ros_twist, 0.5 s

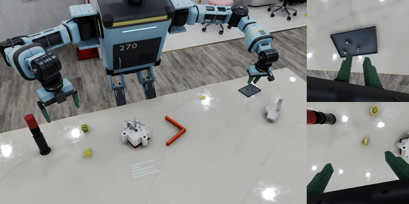R 479 -411 270, 0 1 -100, -37 93 1, 108. L 362 603 75, -27 5 -96, -21 -98 1, 24. Camera 1219 -309 910, -70 25 -67, 34 94 0

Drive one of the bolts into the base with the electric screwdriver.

right_twist: {linear: {x: 0.000, y: 0.000, z: 0.000}, angular: {x: 0.00, y: 0.00, z: 0.00}}
right_gripper: {position: 0.108}
left_twist: {linear: {x: -0.011, y: 0.000, z: -0.024}, angular: {x: 0.04, y: 0.11, z: 0.05}}
left_gripper: {position: 0.014}
